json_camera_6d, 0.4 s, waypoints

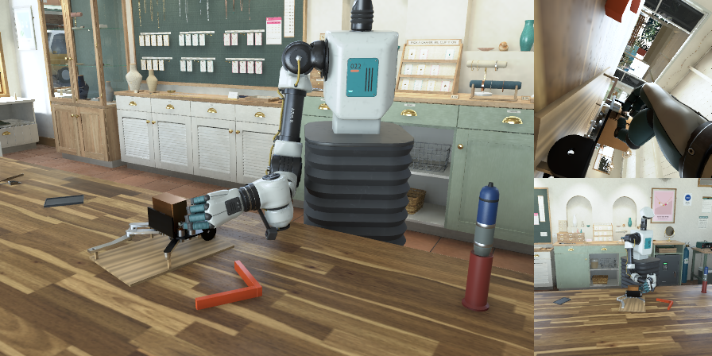R -190 101 1094, -94 18 30, -27 21 -94, 5, tips 18 32 106, 18 61 108, 6 43 74, -10 40 66, -21 39 60. Base. Camera 474, 0 -96 -27
{"arm": {"position": [-0.190, 0.101, 1.094], "rotation": [0.233, 0.960, 0.154, -0.265, 0.215, -0.940], "gripper": 0.005, "thumb": [0.018, 0.032, 0.106], "index": [0.018, 0.061, 0.108], "middle": [0.006, 0.043, 0.074], "ring": [-0.010, 0.040, 0.066], "little": [-0.021, 0.039, 0.060]}, "base": [0.000, 0.000, 0.000]}

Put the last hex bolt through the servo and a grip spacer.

{"arm": {"position": [-0.191, 0.099, 1.094], "rotation": [0.232, 0.961, 0.153, -0.265, 0.214, -0.940], "gripper": 0.005, "thumb": [0.018, 0.032, 0.106], "index": [0.018, 0.061, 0.108], "middle": [0.006, 0.043, 0.074], "ring": [-0.010, 0.040, 0.066], "little": [-0.021, 0.039, 0.059]}, "base": [0.000, 0.000, 0.000]}
